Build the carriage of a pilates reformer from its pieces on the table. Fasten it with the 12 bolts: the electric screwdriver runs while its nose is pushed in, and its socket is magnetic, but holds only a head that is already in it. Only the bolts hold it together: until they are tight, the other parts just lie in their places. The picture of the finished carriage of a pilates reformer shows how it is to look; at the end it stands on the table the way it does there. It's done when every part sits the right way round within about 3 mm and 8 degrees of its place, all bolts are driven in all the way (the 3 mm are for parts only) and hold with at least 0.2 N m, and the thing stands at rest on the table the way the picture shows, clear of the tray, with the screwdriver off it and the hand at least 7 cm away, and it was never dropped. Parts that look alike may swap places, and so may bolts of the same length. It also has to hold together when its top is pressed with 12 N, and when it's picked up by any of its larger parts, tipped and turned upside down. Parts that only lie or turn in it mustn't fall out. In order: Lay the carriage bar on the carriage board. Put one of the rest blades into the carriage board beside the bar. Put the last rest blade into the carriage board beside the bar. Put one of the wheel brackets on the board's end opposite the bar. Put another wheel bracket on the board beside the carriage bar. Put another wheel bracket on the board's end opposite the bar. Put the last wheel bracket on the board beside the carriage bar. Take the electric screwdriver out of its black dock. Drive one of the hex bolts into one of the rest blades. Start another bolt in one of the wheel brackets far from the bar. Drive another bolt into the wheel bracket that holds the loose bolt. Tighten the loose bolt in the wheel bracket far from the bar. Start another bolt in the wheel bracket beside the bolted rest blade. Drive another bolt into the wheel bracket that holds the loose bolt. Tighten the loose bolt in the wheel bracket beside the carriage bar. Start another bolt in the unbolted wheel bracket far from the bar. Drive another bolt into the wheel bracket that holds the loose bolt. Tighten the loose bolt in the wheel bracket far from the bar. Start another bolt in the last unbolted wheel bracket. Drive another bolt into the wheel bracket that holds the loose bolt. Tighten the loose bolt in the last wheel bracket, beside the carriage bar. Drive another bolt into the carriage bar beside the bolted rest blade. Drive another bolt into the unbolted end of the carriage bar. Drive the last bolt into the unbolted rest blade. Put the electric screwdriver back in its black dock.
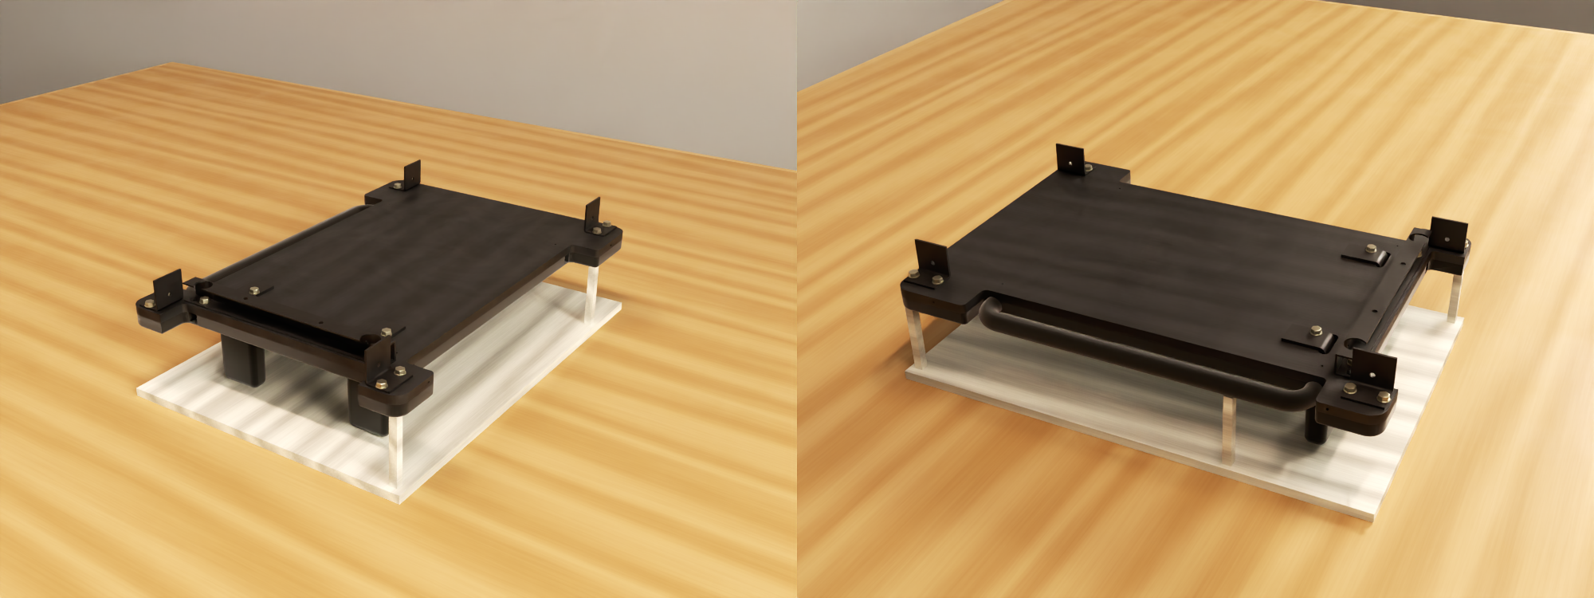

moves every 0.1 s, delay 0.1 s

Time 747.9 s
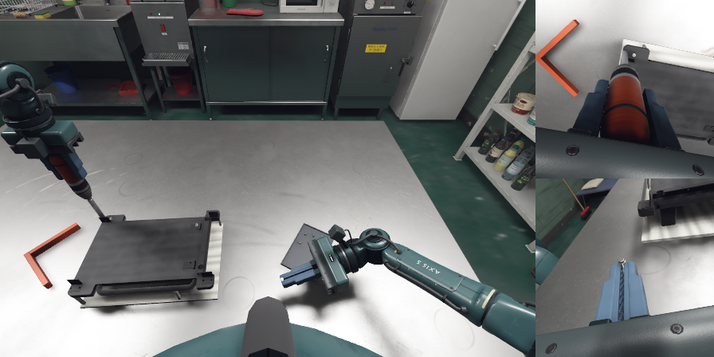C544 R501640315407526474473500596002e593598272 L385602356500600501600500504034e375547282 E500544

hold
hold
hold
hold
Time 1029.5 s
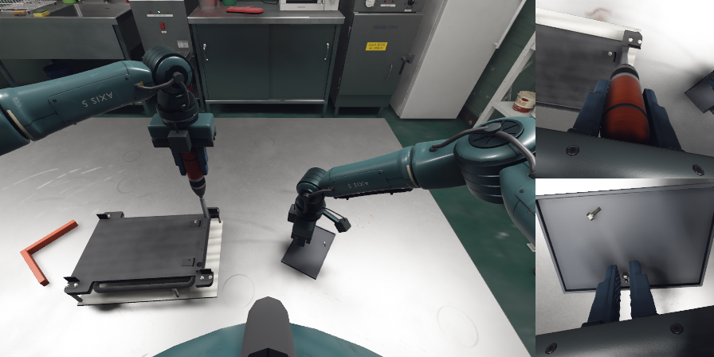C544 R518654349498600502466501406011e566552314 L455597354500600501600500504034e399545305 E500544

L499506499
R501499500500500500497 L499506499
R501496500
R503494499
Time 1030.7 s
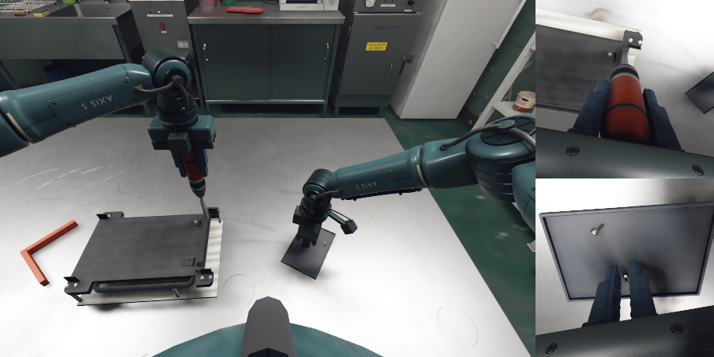C544 R521654348498600502466501406018e569551313 L455598354500600501600500504034e399545305 E500544

hold
hold
L499505499
R498500501
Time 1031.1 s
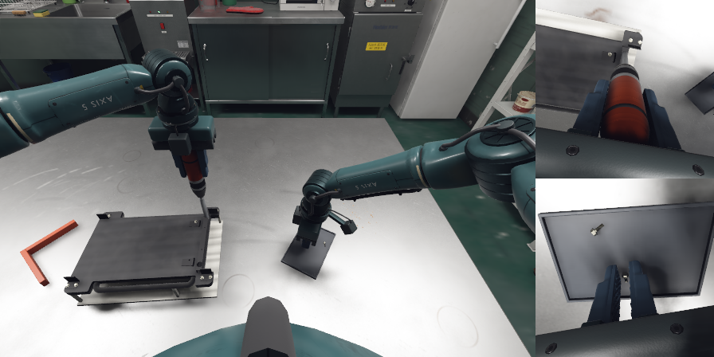C544 R521654348498600502466501406011e569551313 L455598354500600501600500504034e399545305 E500544

R495499502
R492499503500500500503
R491500504
R493502503 L499505499
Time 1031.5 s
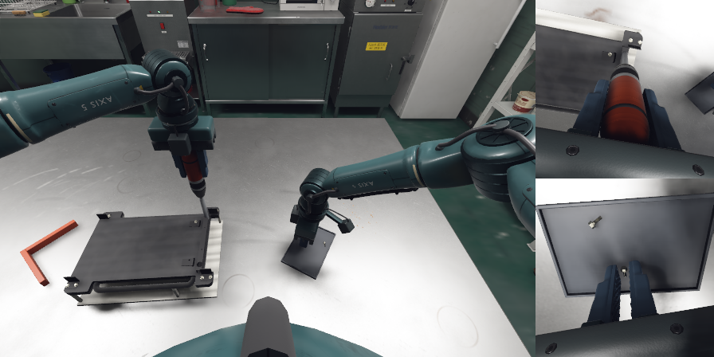C544 R518654349497600502466501406014e567551314 L455598354500600501600500504034e399545305 E500544

R497502502500500500497
R500502501
L500505499
L500506500
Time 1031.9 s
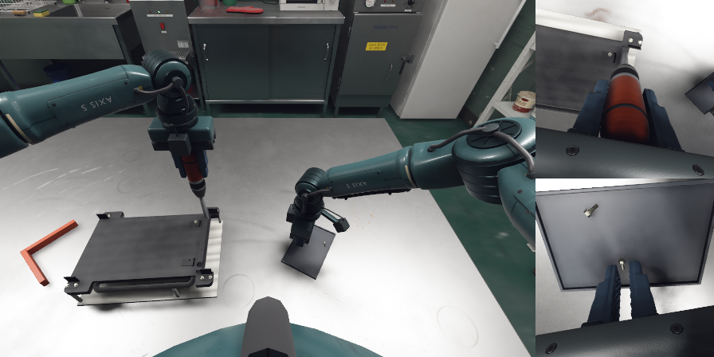C544 R517654349497600502466501406011e566552314 L455598354500600501600500504034e399545305 E500544

hold
hold
R500501500500500500503
hold
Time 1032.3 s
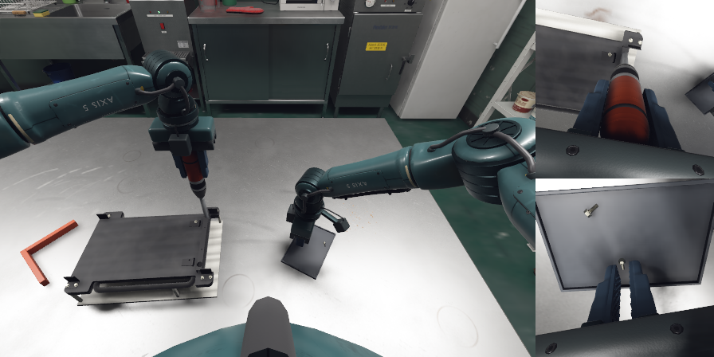C544 R517654349497600502466501406011e566552314 L455598354500600501600500504034e399546305 E500544

hold
R500501500500500500497
hold
hold
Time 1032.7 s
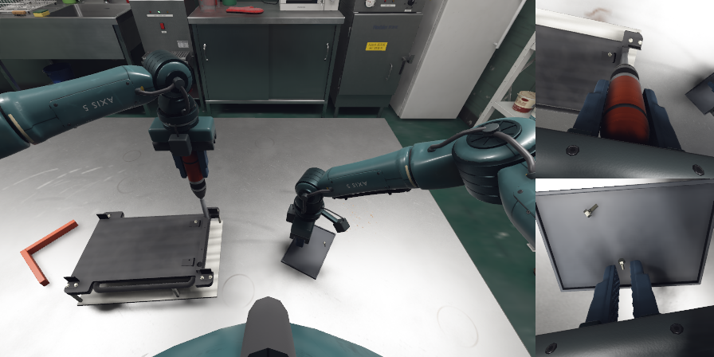C544 R517654349497600502466501406011e566552314 L455598354500600501600500504034e399546305 E500544

hold
hold
hold
R501501501500500500503
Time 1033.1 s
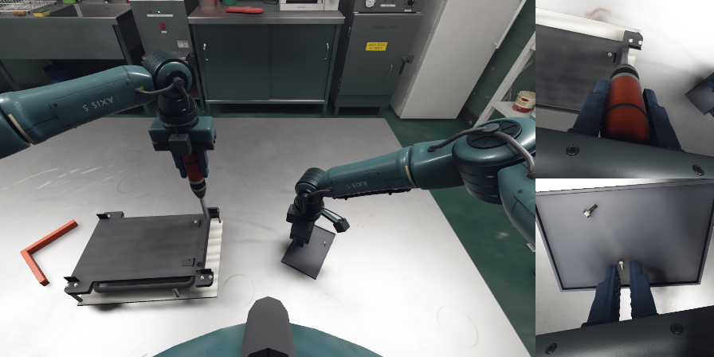C544 R517654349497600502466501406011e566552314 L455598354500600501600500504034e399546305 E500544

hold
R500501500500500500497
hold
L500503500
L500499501
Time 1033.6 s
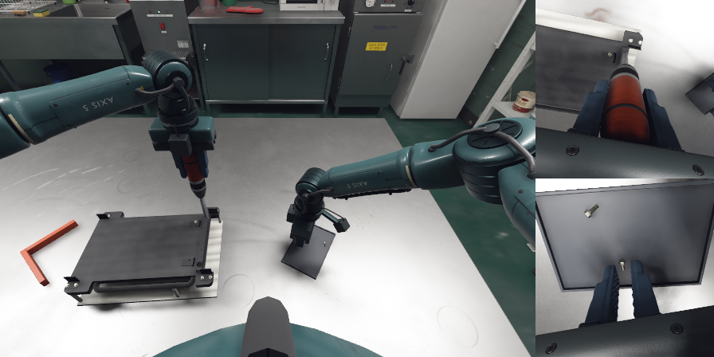C544 R517654349497600502466501406014e566552314 L455598354500600501600500504034e399546305 E500544

L500498501
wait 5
R500501501500500500503
hold
R500501500
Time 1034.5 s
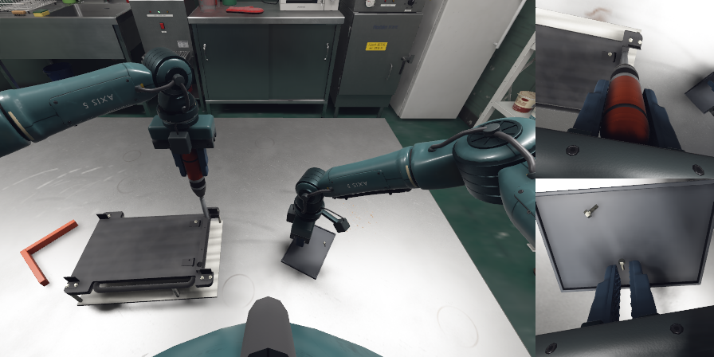C544 R517654349497600502466501406011e566552314 L455598355500600500600500504034e400545305 E500544

hold
R500501500500500500503
R500501500500500500497
hold
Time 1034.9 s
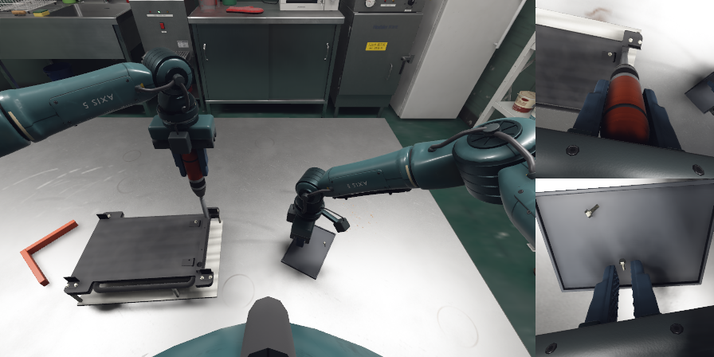C544 R517654349497600501466501406011e566552314 L455598354500600500600500504034e400545305 E500544

hold
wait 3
R500501500500500500503
R500501500500500500497
R500501500500500500497 L500500500500498500500
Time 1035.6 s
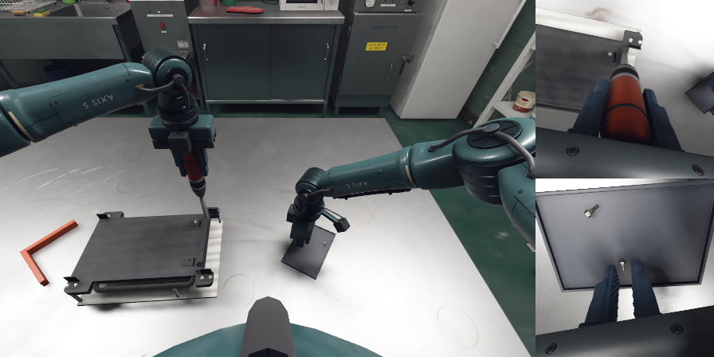C544 R517654349497600502466501406014e566552314 L455598354500600500600500504034e400545305 E500544

L500500500500496500500
R500501500500500500497 L500499500
hold
R500501501500500500497 L500498500500499500500
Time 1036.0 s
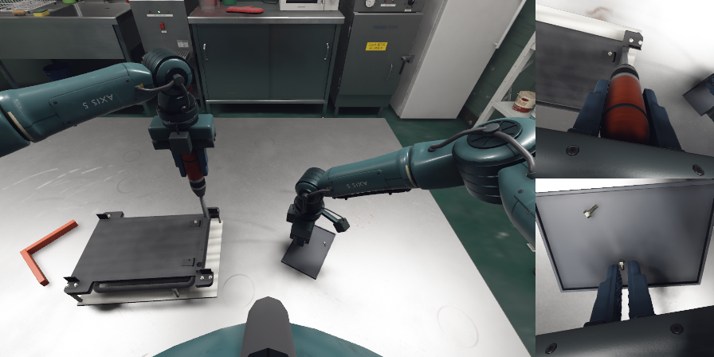C544 R517654349498600501466501406007e566552314 L455598354500600501600500507034e399545305 E500544

R500500501 L500497500
R500493500500500500497
R500484500500499500500 L500496500
R498479498498492502500
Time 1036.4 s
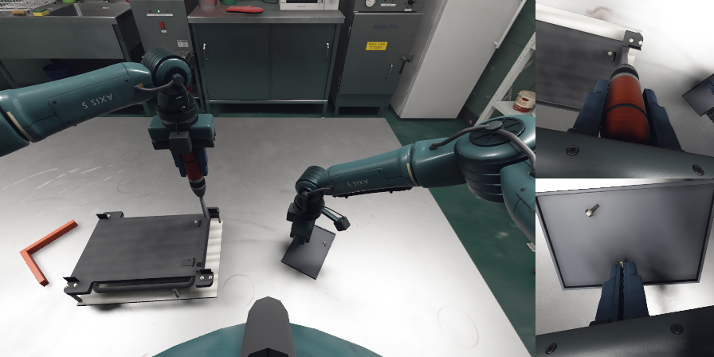C544 R517651349498600501467500406002e567550314 L455597354500600500600500508034e399545304 E500544

R497481493495483504507 L500495500
R496487489492470507500
R496494486490459510500 L500497500
R495498483490454515500 L501495499
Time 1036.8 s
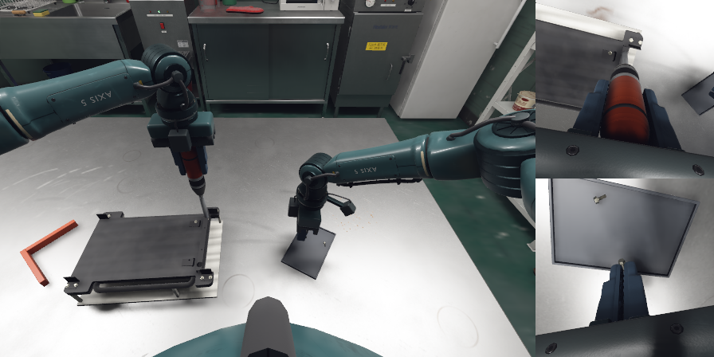C544 R516645345491599488508489401002e571551313 L455596354500600500600500508034e399545305 E500544

R495498482492453519500 L501492499500501500500
R495498483495455522500 L501486500500502500500
R495498484497456525500 L501480500500502500500
R495498484500459527500 L503478498500502500500
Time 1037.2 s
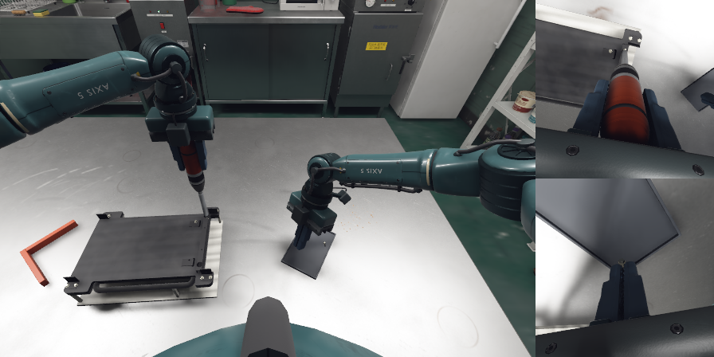C544 R514644338476591467571494430002e575559310 L455591354500600500600500506034e400542305 E500544

R495497484502460530500 L506479494500502500500
R494496485505462533500 L516486487
R494496486508464535500 L525494480
R494496486512467536500 L529499475
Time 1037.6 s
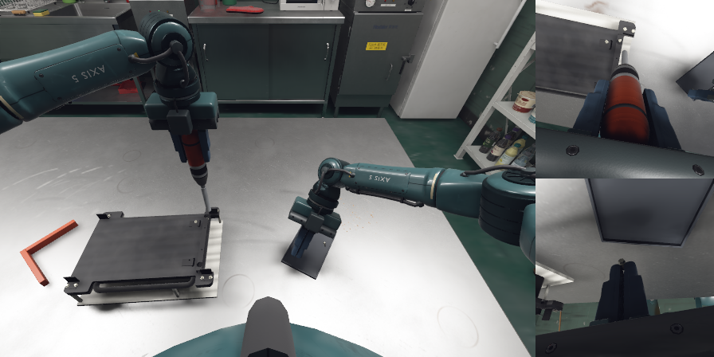C544 R511643331458578453591537480002e579568306 L462585349500600501600500504034e402540306 E500544

R494496486515470538500 L530500473
R494496486518473538500 L529500473
R494496486521476538500 L529500474
R493496487525479538500 L529499474
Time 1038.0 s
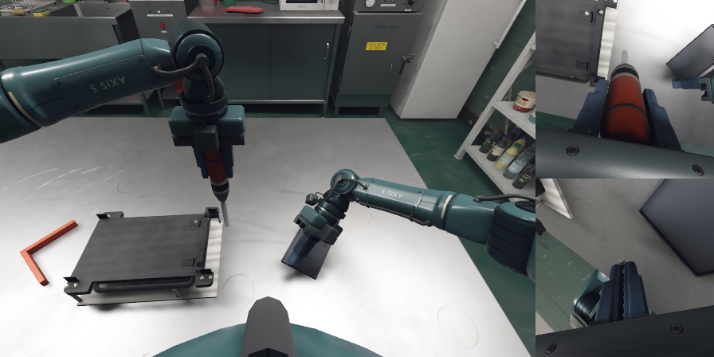C544 R508641325439561449555579528002e584577299 L474586338500600501600500504034e406540308 E500544

R493496487528481538500 L529498473
R493496488531484537500 L530499473
R494496489533488535500 L531500474
R494496489536491533500 L531500474
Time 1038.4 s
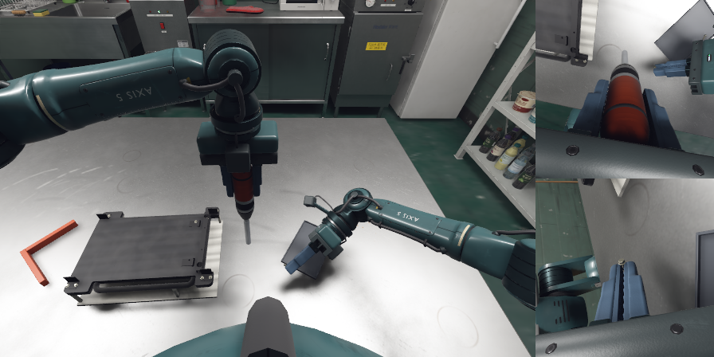C544 R505639320422543455499571570002e590586289 L488586326500600501600500505034e415540311 E500544

R494496489538493531500 L531500474
R495497490538496526500e512514474 L528500476
R496498492535498521500 L523500479
R497498495527499515500 L516500485
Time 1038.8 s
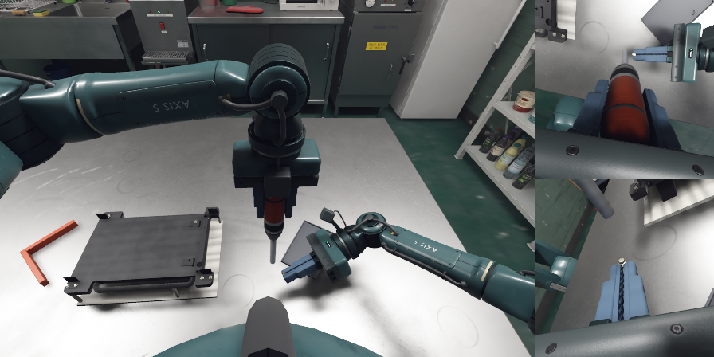C544 R502637316410530469474518595002e595592278 L500586316500600501600500505034e425540314 E500544

R497499496518500510500 L511500490
R498499498509500505500 L506499495
R499500499503500502500
hold
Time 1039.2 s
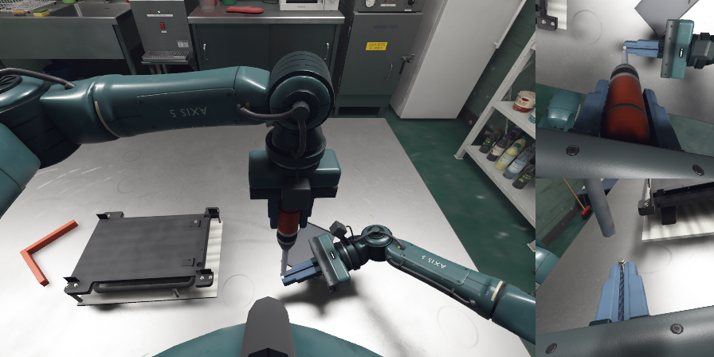C544 R502636315407526474473499596002e596594274 L503586313500600500600500505034e428540314 E500544

L499499500
hold
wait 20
L500503500
L500508501
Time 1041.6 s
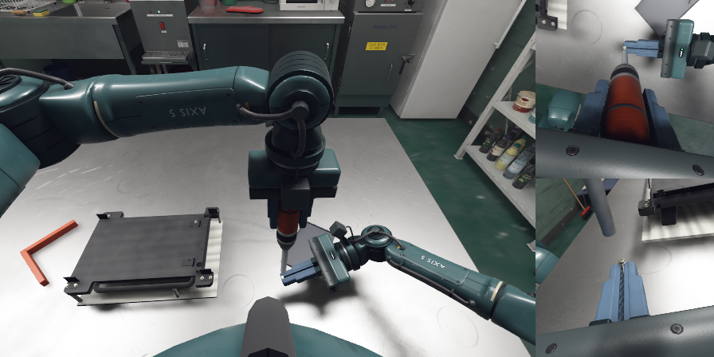C544 R502637315407525474473499596002e596594274 L503586313500600500600500505034e428540314 E500544

L500512501
L500513501
L500511500
L500507500
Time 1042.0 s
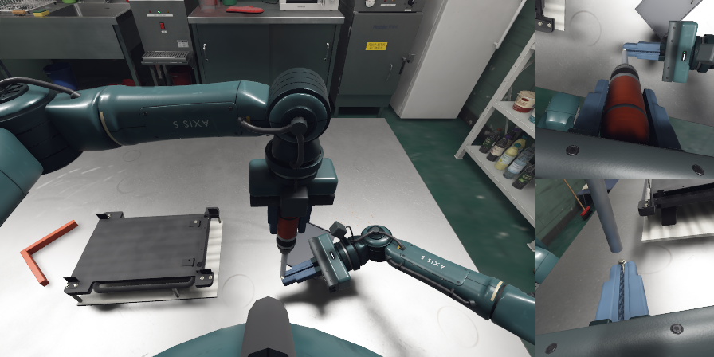C544 R502637315407525474473499596002e596594274 L503592314500600500600500505034e428543314 E500544

R500499500 L499504500
L500503500
L500502500
R500499500
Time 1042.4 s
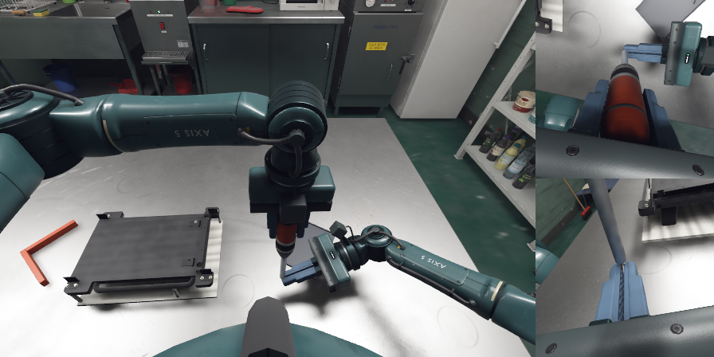C544 R502637315407526474473500596002e596594274 L502594314500600500600500504034e428544314 E500544

hold
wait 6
L501500499
L501500500
L501500500
